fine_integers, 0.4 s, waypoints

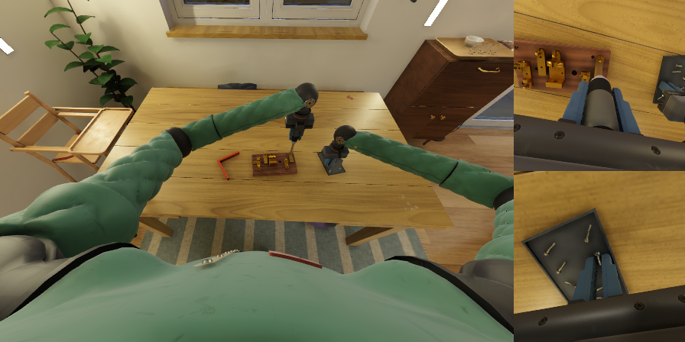R 673 -353 15, 0 0 -100, -9 100 0, 9. L 699 -152 180, 0 -1 -100, 0 -100 1, 31. Camera 133 -2 763, 54 3 -84, 4 -100 0
67272,-35342,1502,1352,-31363,-57,874,69855,-15157,17961,31360,59,49,3079

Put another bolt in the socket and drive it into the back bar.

67254,-35327,1528,1353,-31366,-69,0,69821,-15098,17572,31377,74,9,2110
